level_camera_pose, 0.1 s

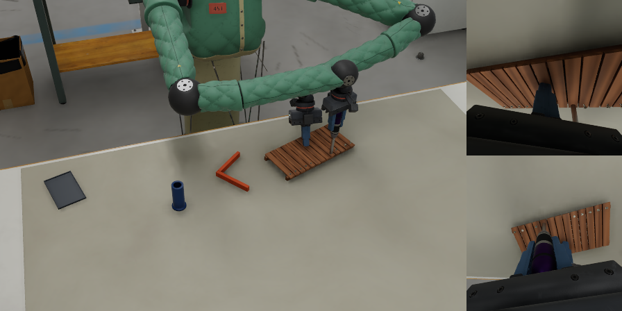R 356 1204 1464, 0 100 -1, -84 -1 -54, 29. L 270 1320 1504, 7 90 -42, 99 0 15, 0. Base. Camera 1357, 0 68 74, 100 -1 0
R589801616500600499416499446029 L567830626507590458599500515000 B500500500

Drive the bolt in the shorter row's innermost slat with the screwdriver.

R589802616500600499416500446019 L568831626507591458599500515000
